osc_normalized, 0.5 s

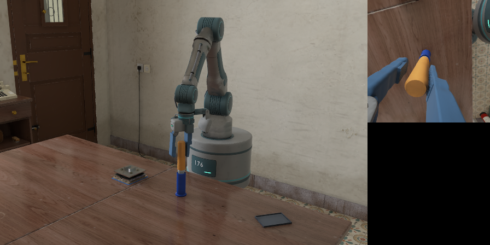R 475 105 945, 1 0 -100, -85 52 -1, 46. Base. Camera 1752 979 1505, -79 -55 -27, -57 82 1

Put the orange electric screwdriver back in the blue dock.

[-0.021, 0.011, 0.199, 0.000, 0.000, 0.000, -0.03, 0.000, 0.000, 0.000]
